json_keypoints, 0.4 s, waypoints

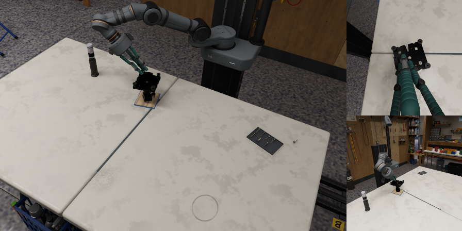R 482 -262 177, -16 64 -75, 75 57 32, 20. Base. Camera 1529 410 1098, -64 -30 -71, -46 89 4
{"arm": {"points": [501.2, -337.9, 267.5, 466.7, -273.1, 170.5, 497.0, -250.1, 183.4]}, "base": [0.0, 0.0, 0.000]}

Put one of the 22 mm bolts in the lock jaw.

{"arm": {"points": [501.7, -339.4, 271.8, 466.5, -274.0, 175.4, 496.8, -251.0, 188.3]}, "base": [0.0, -0.3, 0.000]}
